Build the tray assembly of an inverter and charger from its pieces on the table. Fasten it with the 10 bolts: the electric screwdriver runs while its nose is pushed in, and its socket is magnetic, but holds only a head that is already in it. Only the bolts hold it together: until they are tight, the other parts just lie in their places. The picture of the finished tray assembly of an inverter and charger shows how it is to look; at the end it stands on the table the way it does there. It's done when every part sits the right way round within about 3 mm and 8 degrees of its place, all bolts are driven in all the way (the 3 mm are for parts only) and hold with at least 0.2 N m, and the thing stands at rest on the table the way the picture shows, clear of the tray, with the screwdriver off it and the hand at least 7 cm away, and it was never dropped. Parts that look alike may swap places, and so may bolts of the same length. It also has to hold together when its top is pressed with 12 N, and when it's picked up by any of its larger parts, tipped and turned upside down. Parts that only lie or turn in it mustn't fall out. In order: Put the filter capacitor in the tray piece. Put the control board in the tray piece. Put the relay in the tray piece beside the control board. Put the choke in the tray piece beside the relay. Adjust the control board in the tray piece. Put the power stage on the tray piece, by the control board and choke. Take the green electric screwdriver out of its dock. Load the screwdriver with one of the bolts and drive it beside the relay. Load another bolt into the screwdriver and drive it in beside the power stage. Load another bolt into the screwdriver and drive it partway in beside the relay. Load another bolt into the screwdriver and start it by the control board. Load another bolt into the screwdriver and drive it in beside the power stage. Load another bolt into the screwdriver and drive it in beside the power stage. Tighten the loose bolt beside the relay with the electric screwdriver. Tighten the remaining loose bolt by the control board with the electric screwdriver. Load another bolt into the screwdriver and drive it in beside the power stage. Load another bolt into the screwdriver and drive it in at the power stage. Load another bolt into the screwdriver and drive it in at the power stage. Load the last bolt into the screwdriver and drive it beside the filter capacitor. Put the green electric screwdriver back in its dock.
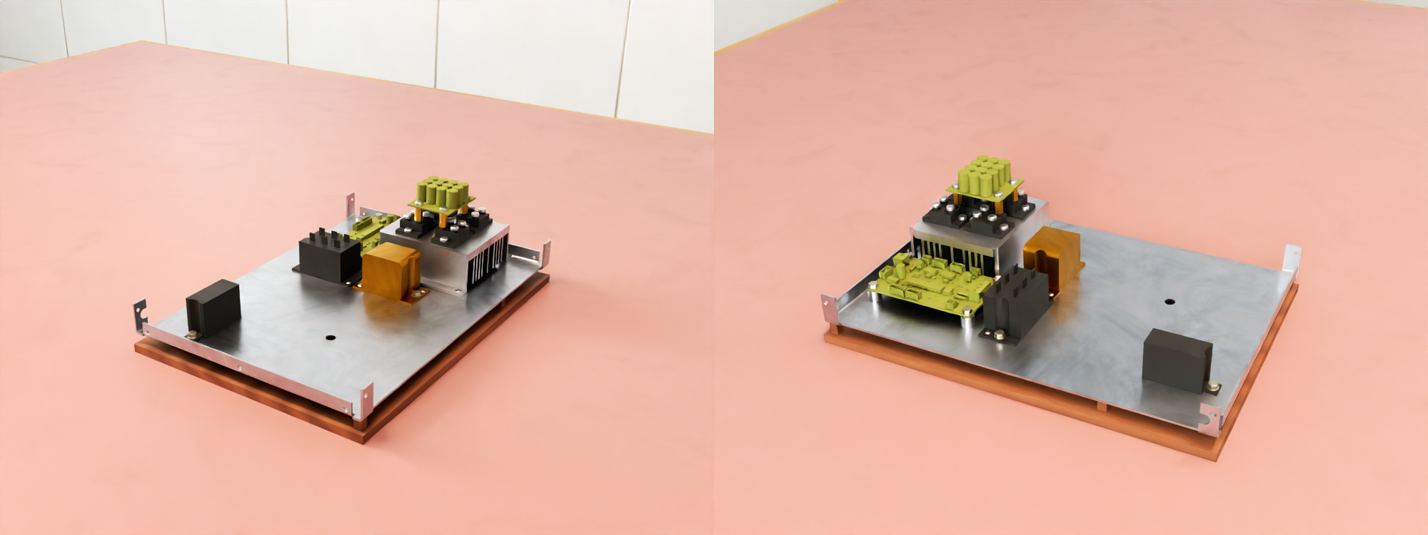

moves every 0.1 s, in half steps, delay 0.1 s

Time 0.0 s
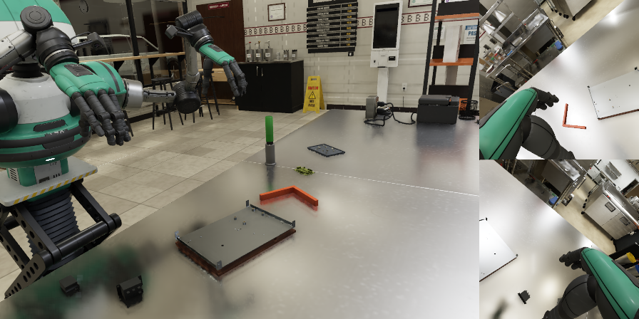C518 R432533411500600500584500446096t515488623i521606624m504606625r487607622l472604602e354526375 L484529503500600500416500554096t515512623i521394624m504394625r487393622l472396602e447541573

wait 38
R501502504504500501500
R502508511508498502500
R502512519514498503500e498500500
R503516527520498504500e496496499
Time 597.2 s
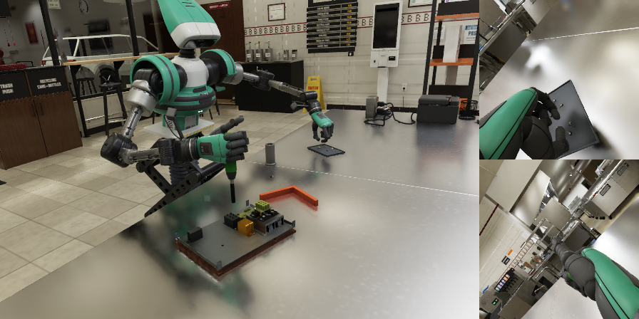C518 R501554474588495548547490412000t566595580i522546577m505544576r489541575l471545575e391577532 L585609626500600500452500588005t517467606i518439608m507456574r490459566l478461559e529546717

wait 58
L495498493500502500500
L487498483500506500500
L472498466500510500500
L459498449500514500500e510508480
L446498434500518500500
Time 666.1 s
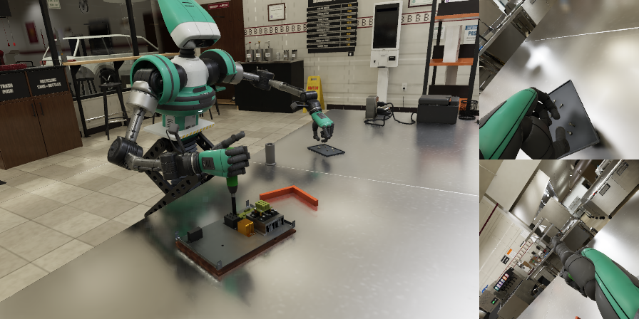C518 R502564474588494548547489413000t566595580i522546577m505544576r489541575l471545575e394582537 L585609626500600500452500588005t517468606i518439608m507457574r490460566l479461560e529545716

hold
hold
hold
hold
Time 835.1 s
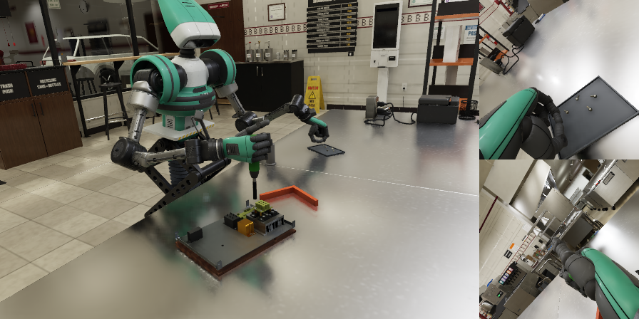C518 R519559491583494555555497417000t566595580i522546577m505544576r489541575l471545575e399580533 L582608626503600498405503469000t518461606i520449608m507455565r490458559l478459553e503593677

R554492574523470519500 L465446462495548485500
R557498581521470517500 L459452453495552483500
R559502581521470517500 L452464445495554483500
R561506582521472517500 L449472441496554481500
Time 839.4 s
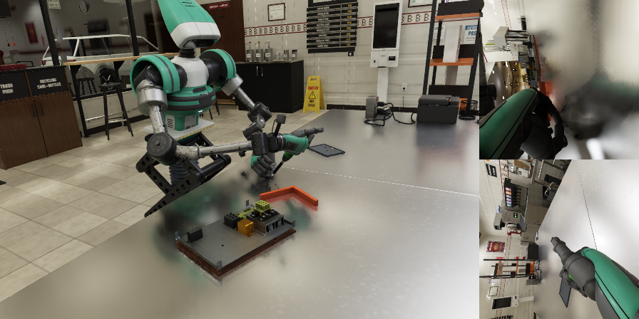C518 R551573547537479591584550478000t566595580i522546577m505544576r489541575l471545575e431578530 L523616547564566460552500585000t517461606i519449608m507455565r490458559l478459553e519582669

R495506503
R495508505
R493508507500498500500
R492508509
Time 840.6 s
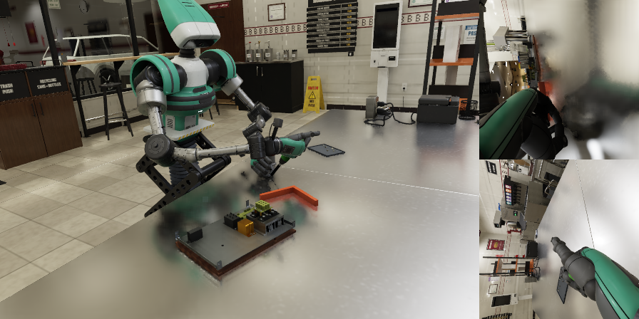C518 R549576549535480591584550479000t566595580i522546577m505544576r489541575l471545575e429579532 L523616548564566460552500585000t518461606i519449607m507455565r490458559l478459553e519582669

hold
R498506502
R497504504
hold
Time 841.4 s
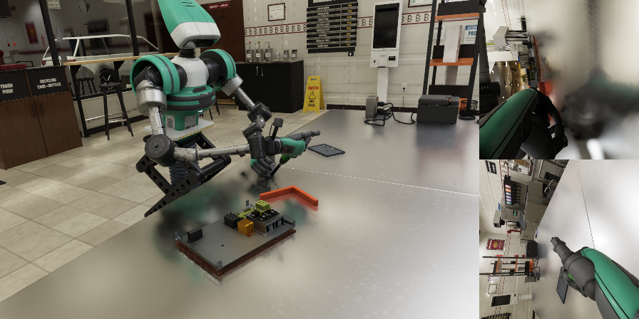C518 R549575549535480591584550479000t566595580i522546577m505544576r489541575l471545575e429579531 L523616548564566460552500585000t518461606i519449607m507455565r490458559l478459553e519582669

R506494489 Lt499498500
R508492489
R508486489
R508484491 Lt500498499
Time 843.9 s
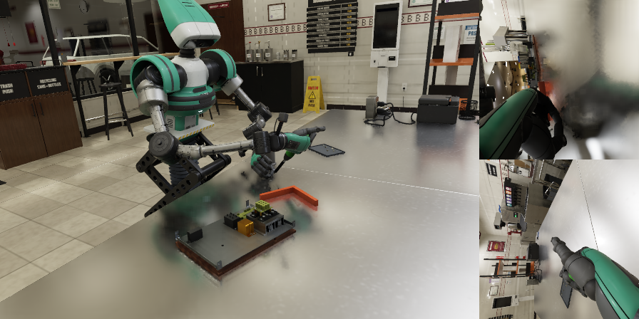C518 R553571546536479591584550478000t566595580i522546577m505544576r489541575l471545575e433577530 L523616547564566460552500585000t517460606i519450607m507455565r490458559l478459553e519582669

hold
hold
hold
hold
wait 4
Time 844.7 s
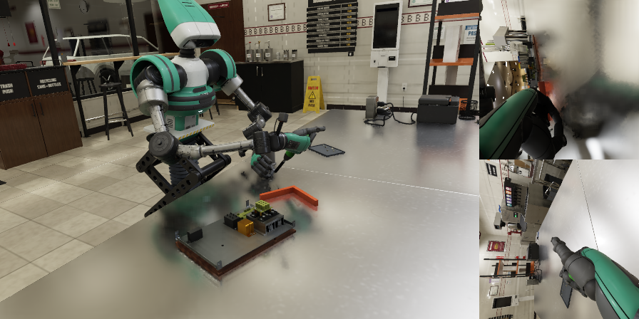C518 R553571546536479591584550478000t566595580i522546577m505544576r489541575l471545575e433577530 L523616547564566460552500585000t517460606i519450607m507455565r490458559l478459553e519582669

hold
hold
hold
hold
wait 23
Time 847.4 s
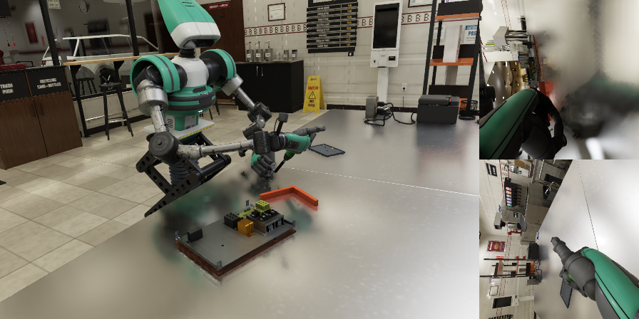C518 R553571546536479591584550478000t566595580i522546577m505544576r489541575l471545575e433577530 L523616547564566460552500585000t517460606i519450607m507455565r490458559l478459553e519582669

hold
hold
hold
hold
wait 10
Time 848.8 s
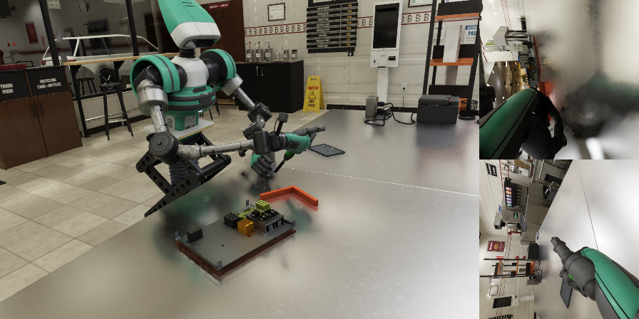C518 R553571546536479591584550478000t566595580i522546577m505544576r489541575l471545575e433577530 L523616547564566460552500585000t517460606i519450607m507455565r490458559l478459553e519582669

hold
hold
hold
hold
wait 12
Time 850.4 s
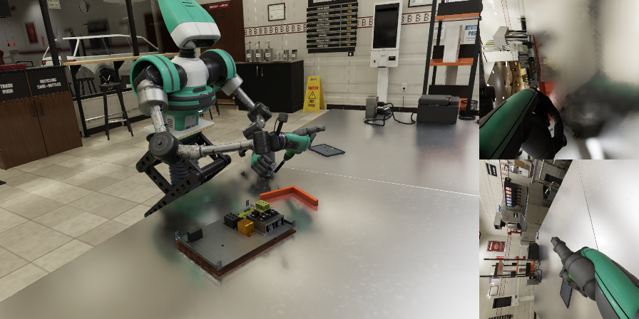C518 R553571546536479591584550478000t566595580i522546577m505544576r489541575l471545575e433577530 L523616547564566460552500585000t517460606i519450607m507455565r490458559l478459553e519582669

hold
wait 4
R500494498 L498494502500498500500t501498499i500501499m500500502r500500501l501501501
R503486496 L497486504500498502500t501499500i500499500m499499504r500500503l501502503
R501472486496504499500 L498468508494492507500t501504501i499493501m499501507r500501504l500501502
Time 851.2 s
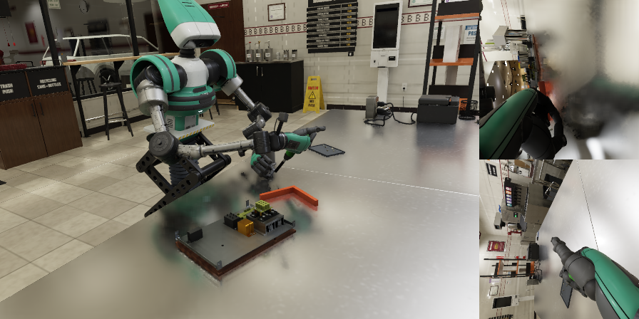C518 R553569545536479591584550478000t566595580i522546577m505544576r489541575l471545575e433576530 L522614548564566461551501586000t517460606i519449607m506455568r490459561l479460555e519582669

R497458477493508496500 L505450515489484514500t500501500i499496501m500500504l501502503
R482446460489514494500 L514436523483472525500t500505500i499493500m500500502r500500502l500501503e491510525
R468440447486520491500e453480470 L528432532477462532500t500501500i500498500m500500502r500500502
R457444430482524488500 L541438539474454536500t500503500i500496500m500500502r500500502
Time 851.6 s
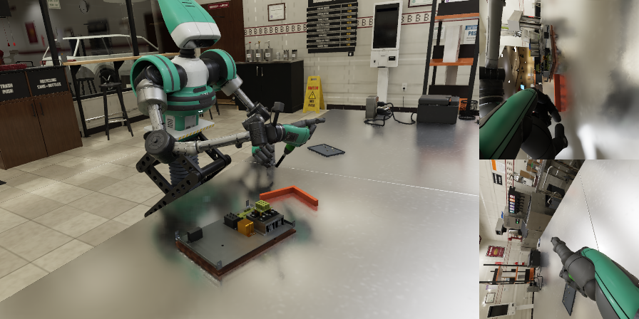C518 R550559535546485588583543464000t566595580i522546577m505544576r489541575l471545575e428573526 L526602553559573464529522593000t518464606i519442608m506456572r490459564l479461558e517584674

R451450419480524486500 L550448545472450537500t500502500m500500502r500500502l500500501
R448462412480526486500 L555462550472448539500l500500501
R446470412482526488500e442486486 L561468553474446538500m500501501r500501501
R446476412482524488500 L562474555476444536500t500501500
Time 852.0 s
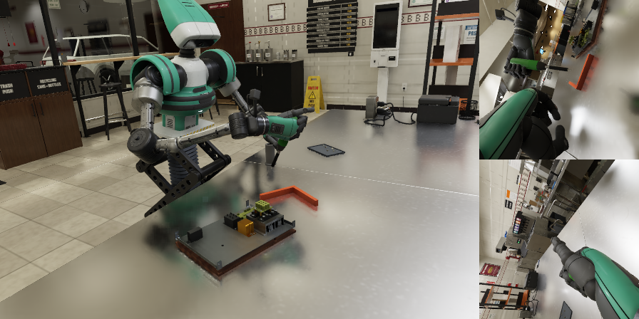C518 R541552519558490581579530446000t566595580i522546577m505544576r489541575l471545575e415571522 L536595563550580469491541591002t518465606i519440608m506456574r490459566l479461559e509589681

R448476412480524486500 L562478557479442534500i499499500
R448478412480526486500 L564482558481440535500
R446480412480528488500 L566484558481440533500
R445486411478528485500e464504509 L565488560483438531500
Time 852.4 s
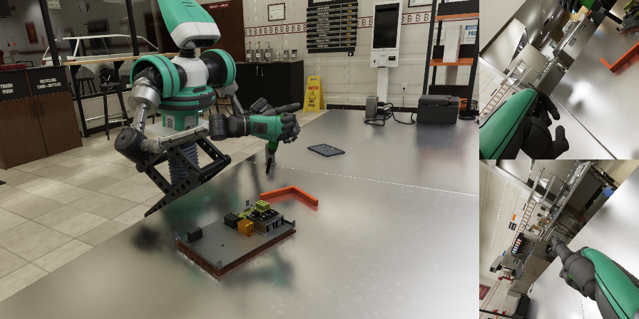C518 R529548497574495568568512427000t566595580i522546577m505544576r489541575l471545575e406570522 L550591577540588475441545567003t517466606i518439608m506457574r490460566l479461559e499594681

R444492413478528485500 L565492560485438532500t500501500e472512468
R449500420478528485500 L565498560488436530500e491506465
R455502432480528486500 L564502558490436531500e512496470
R465506452484522489500 L564504558490434529500e525492468
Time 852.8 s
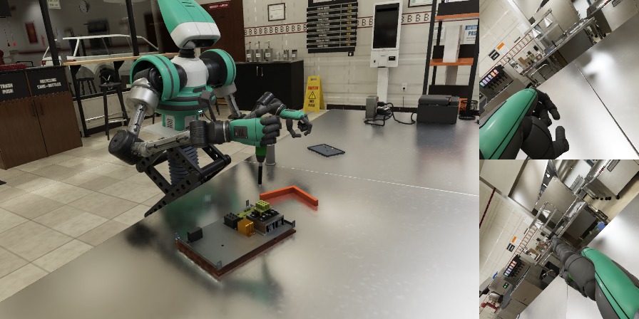C518 R520548481585495552552494415000t566595580i522546577m505544576r489541575l471545575e402574526 L563591589529594482410533528004t517467606i518439608m506457574r490460566l479461559e497595675

R475504472487516491500 L566502558492434527500i500499500e537484469
R488502487 L564508558495434525500e548480473
R496498497498504500500 L564510558497434524500e547476471
L560520555499432524500e547474469
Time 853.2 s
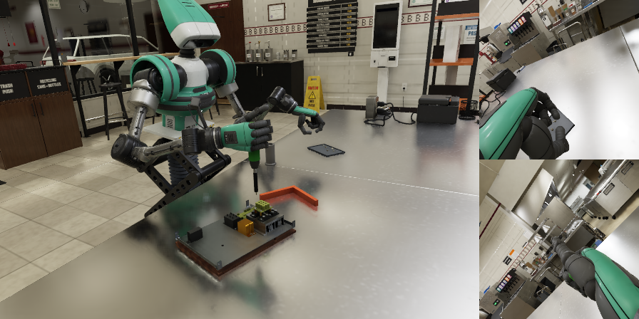C518 R517548478588494548547489413000t566595580i522546577m505544576r489541575l471545575e401577529 L574592601520597488402518488004t517467606i518438608m506457574r490460566l479461559e505592670

R500498502500500500500 L557524550500432522500e542472462
L556530548502432521500
R500498500 L552536543504434521500
L545542540507438518500
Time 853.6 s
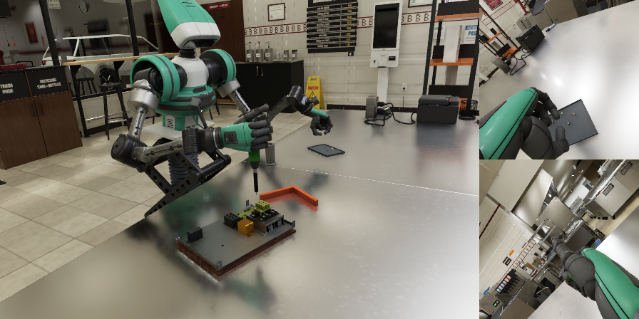C518 R517548478588494548547489412000t566595580i522546577m505544576r489541575l471545575e401577529 L585599611508600494418503443004t517467606i518438608m506457574r490460566l479461559e512586661

L536544532507444516500
L524538523506458511500
L512528513503474507500
L505516507502486502500
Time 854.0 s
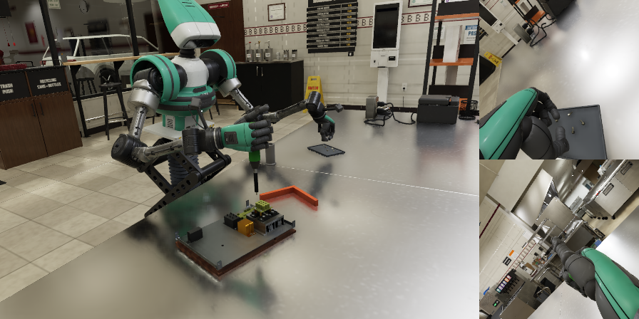C518 R517549478588494548547489412000t566595580i522546577m505544576r489541575l471545575e402577529 L591608616499600499441499419004t517467606i518438608m506457574r490460566l479461559e515582653

hold
hold
hold
hold
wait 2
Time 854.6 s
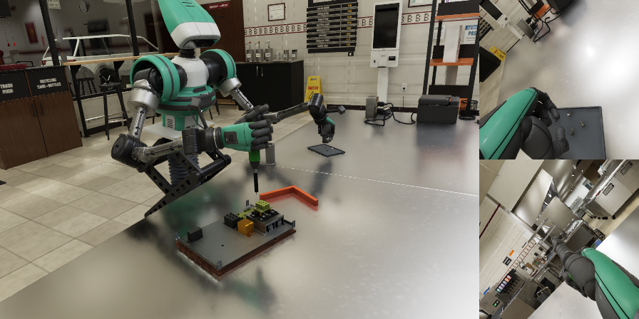C518 R517548478588494548547489412000t566595580i522546577m505544576r489541575l471545575e402577529 L591608617499600499442499419004t517467606i518438608m506457574r490460566l479461559e515582653

hold
hold
hold
hold
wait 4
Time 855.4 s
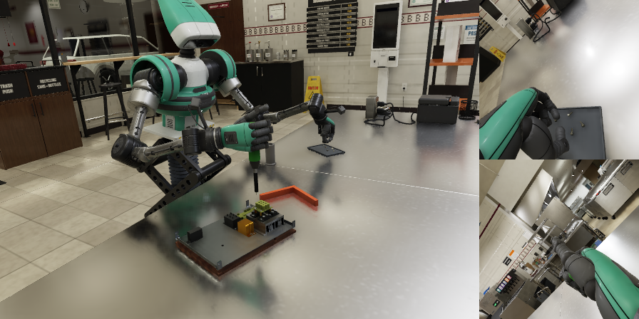C518 R517548478588494548547489412000t566595580i522546577m505544576r489541575l471545575e402577529 L591608617500600499442499419004t517467606i518438608m506457574r490460566l479461559e515582653

hold
hold
hold
hold
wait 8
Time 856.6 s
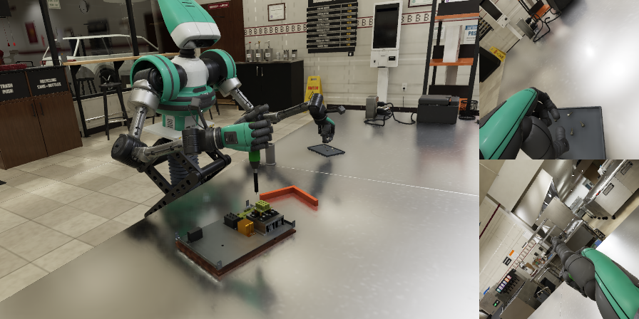C518 R517548478588494548547489412000t566595580i522546577m505544576r489541575l471545575e402577529 L591608617499600499442499419004t517467606i518438608m506457574r490460566l479461559e515582653

hold
hold
hold
hold
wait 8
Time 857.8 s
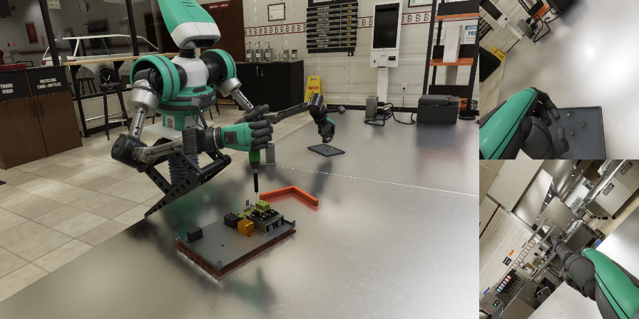C518 R517548478588494548547489412000t566595580i522546577m505544576r489541575l471545575e402577529 L591608617500600499442499419004t517467606i518438608m506457574r490460566l479461559e515582653

hold
hold
hold
hold
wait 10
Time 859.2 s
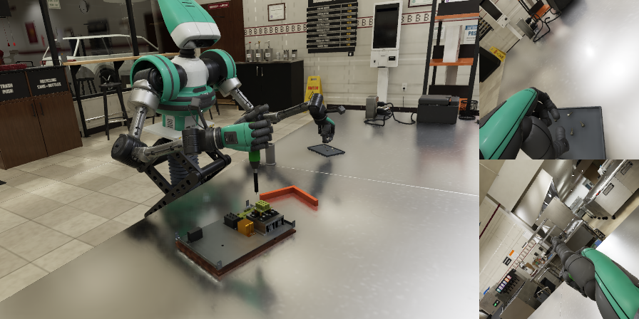C518 R517548478588494548547489412000t566595580i522546577m505544576r489541575l471545575e402577529 L591608617500600499442499419004t517467606i518438608m506457574r490460566l479461559e515582653

hold
hold
hold
hold
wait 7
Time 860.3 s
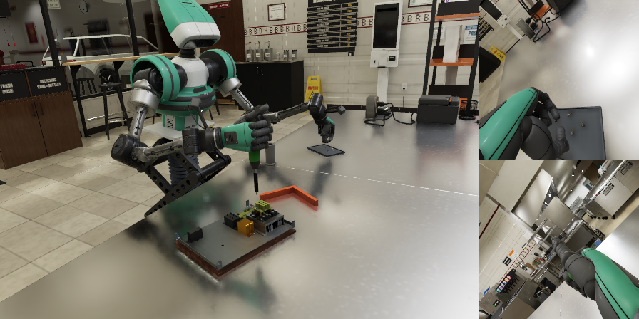C518 R517548478588494548547489412000t566595580i522546577m505544576r489541575l471545575e402577529 L591608617500600499442499419004t517467606i518438608m506457574r490460566l479461559e515582653

hold
hold
hold
hold
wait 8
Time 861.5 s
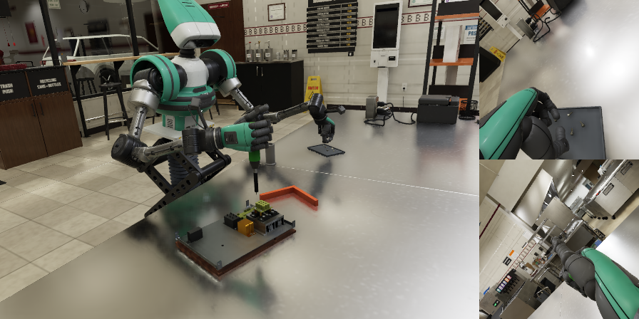C518 R517548478588494548547489412000t566595580i522546577m505544576r489541575l471545575e402577529 L591608617500600499442499419004t517467606i518438608m506457574r490460566l479461559e515582653

hold
hold
hold
hold
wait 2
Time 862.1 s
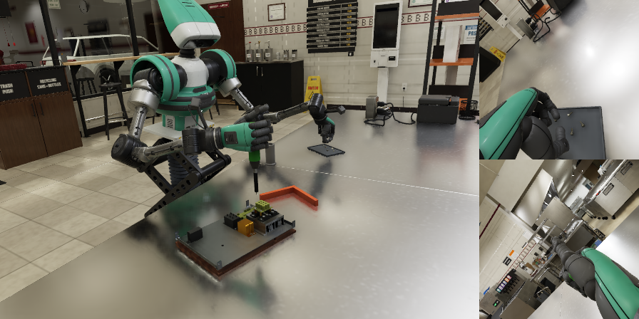C518 R517548478588494548547489412000t566595580i522546577m505544576r489541575l471545575e402577529 L591608617500600499442499419004t517467606i518438608m506457574r490460566l479461559e515582653

hold
hold
hold
hold
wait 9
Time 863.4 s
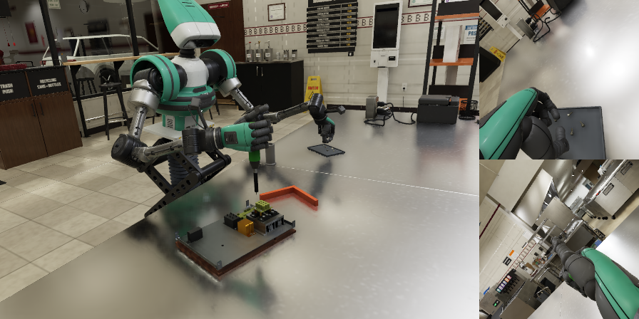C518 R517548478588494548547489412000t566595580i522546577m505544576r489541575l471545575e402577529 L591608617500600499442499419004t517467606i518438608m506457574r490460566l479461559e515582653

hold
hold
hold
hold
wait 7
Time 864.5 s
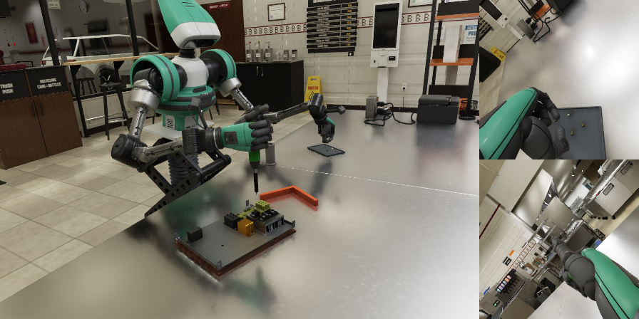C518 R517548478588494548547489412000t566595580i522546577m505544576r489541575l471545575e402577529 L591608617500600499442499419004t517467606i518438608m506457574r490460566l479461559e515582653

hold
hold
hold
hold
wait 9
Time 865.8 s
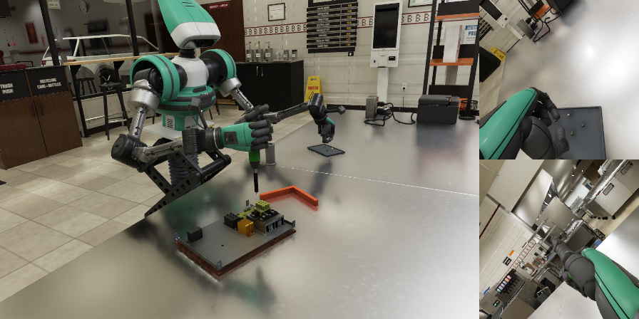C518 R517548478588494548547489412000t566595580i522546577m505544576r489541575l471545575e402577529 L591608617500600499442499419004t517467606i518438608m506457574r490460566l479461559e515582653

hold
hold
hold
hold
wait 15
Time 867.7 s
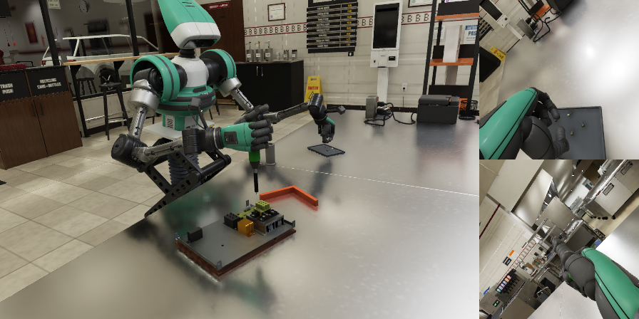C518 R517548478588494548547489412000t566595580i522546577m505544576r489541575l471545575e402577529 L591608617500600499442499419004t517467606i518438608m506457574r490460566l479461559e515582653

hold
R502502502
R502506502
R504508501
R504508501
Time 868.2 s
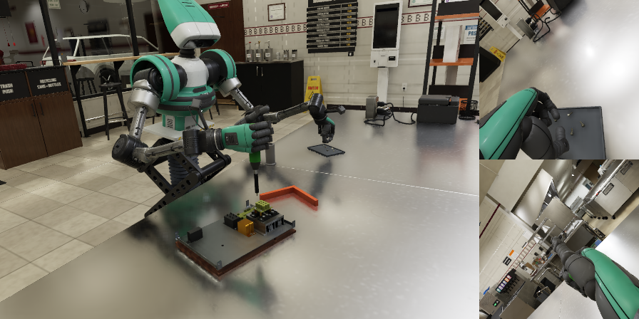C518 R518550478588494548547489412000t566595580i522546577m505544576r489541575l471545575e402578529 L591608617499600499442499419004t517467606i518438608m506457574r490460566l479461559e515582653

R504508503
R504510503
R504510503498500502500
R504510501
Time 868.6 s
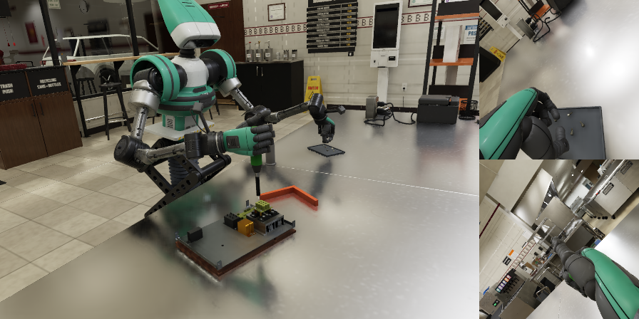C518 R519552478588494548547488413000t566595580i522546577m505544576r489541575l471545575e403579530 L591608617500600499442499419004t517467606i518438608m506457574r490460566l479461559e515582653

R504510501
R504510503
R504508503
R504508501
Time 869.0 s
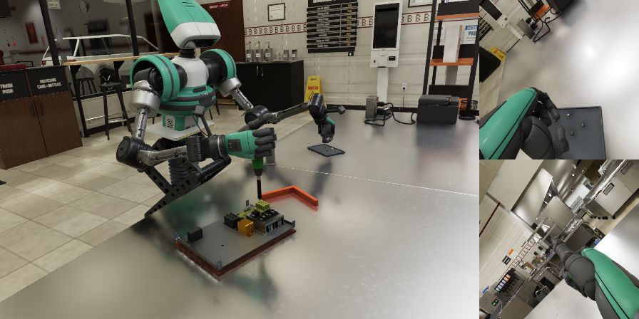C518 R520555478588494548547488413000t566595580i522546577m505544576r489541575l471545575e405580531 L591608617500600499442499419004t517467606i518438608m506457574r490460566l479461559e515582653

R504508501
R504510503
R504510503
R502510500
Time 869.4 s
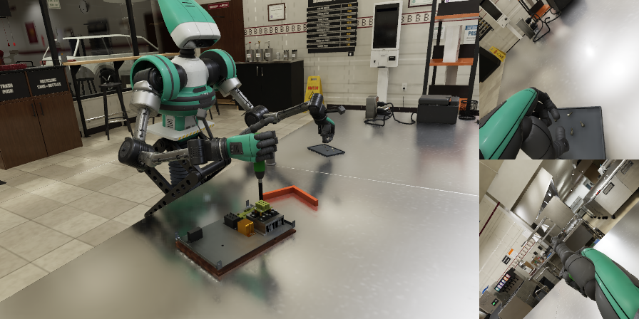C518 R521557479588494548547488413000t566595580i522546577m505544576r489541575l471545575e406581532 L591608617499600499442499419004t517467606i518438608m506457574r490460566l479461559e515582653

R500510500
R498510500
R498510502
R500510502
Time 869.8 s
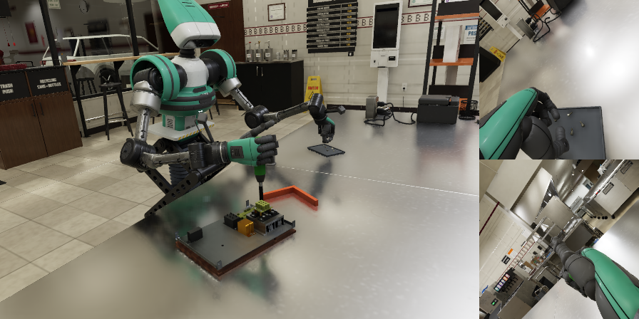C518 R521560479588494548547488413000t566595580i522546577m505544576r489541575l471545575e407582533 L591608617500600499442499419004t517467606i518438608m506457574r490460566l479461559e515582653

R500508500
R502506498
R503506496
R504506499
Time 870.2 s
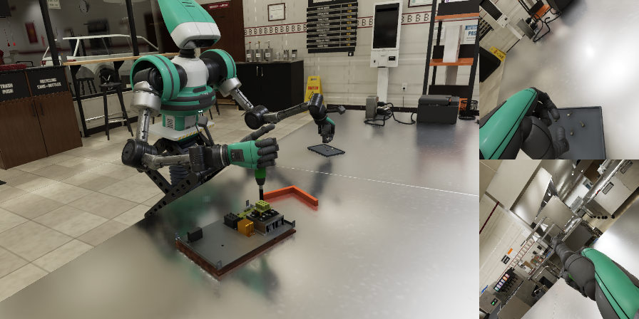C518 R521562478588494548547488413000t566595580i522546577m505544576r489541575l471545575e408583534 L591608617500600499442499419004t517467606i518438608m506457574r490460566l479461559e515582653

R502504500
R500502500
R500502500
R500502500
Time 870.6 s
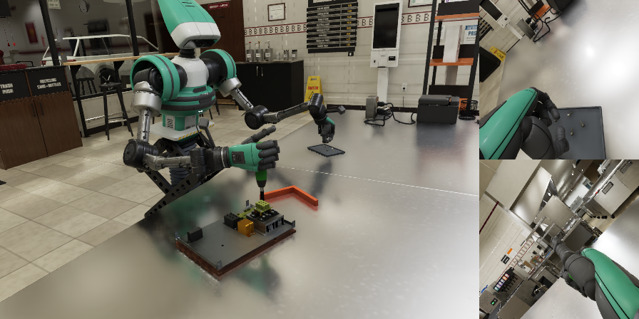C518 R521563478588494548547488413000t566595580i522546577m505544576r489541575l471545575e409583534 L591608617500600499442499419004t517467606i518438608m506457574r490460566l479461559e515582653

R500502502
R498502502
R500498500
hold
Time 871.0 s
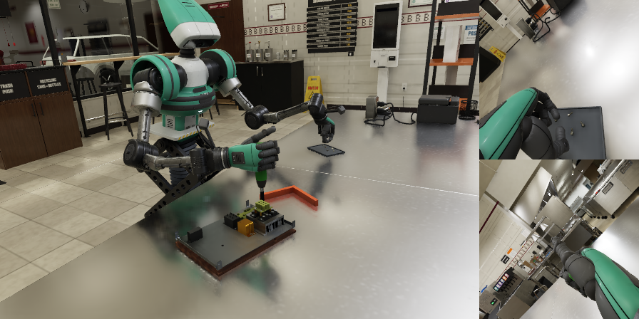C518 R521563478588495548547488413000t566595580i522546577m505544576r489541575l471545575e409583534 L591608617500600499442499419004t517467606i518438608m506457574r490460566l479461559e515582653

hold
hold
hold
hold
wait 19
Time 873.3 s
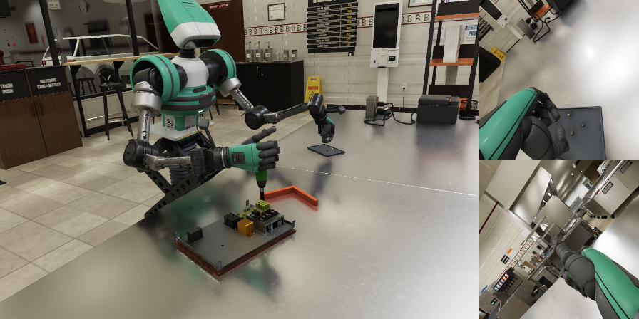C518 R521563478588494548547488413000t566595580i522546577m505544576r489541575l471545575e409583534 L591608617500600499442499419004t517467606i518438608m506457574r490460566l479461559e515582653

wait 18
R498496502
R498494502
hold
R500496502
hold
R500500502
